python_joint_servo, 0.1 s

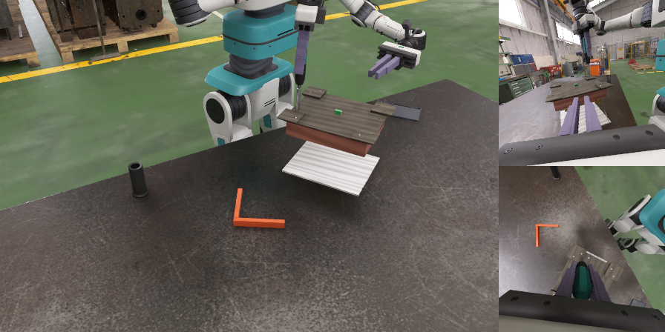R joints 100 54 -80 112 -76 108 -153, 393 -250 331, -6 -3 -100, -54 84 0, 27. L joints 26 42 -35 90 -51 65 -85, 448 70 222, -1 -99 -14, -100 1 0, 13. Torso joints 409. Base. Camera 1045 -1125 802, -56 58 -59, 72 69 0
right.servo_j([1.746, 0.946, -1.401, 1.948, -1.320, 1.878, -2.665])
right.gripper.move(0.027)
left.servo_j([0.460, 0.725, -0.608, 1.562, -0.897, 1.143, -1.484])
left.gripper.move(0.013)
torso.move(0.409)
base.move(0.000, 0.000, 0.000)

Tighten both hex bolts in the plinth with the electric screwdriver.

right.servo_j([1.743, 0.948, -1.402, 1.951, -1.322, 1.876, -2.666])
right.gripper.move(0.000)
left.servo_j([0.460, 0.725, -0.608, 1.563, -0.898, 1.143, -1.484])
